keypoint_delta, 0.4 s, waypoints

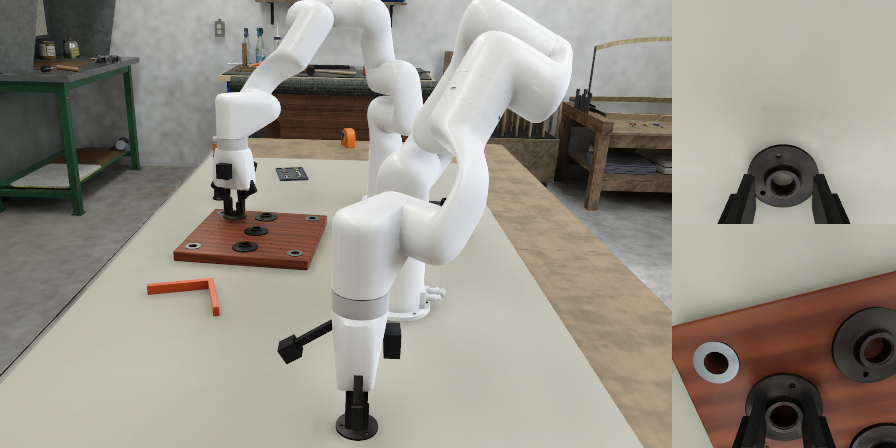R -251 500 1497, 0 100 -1, 94 0 -35, 27. L 40 524 716, 1 100 1, 3 -1 100, 42. Camera 565, 1 34 94, 100 -2 0

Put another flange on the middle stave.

R502510500508500497492500503 L499500499501499502500500502
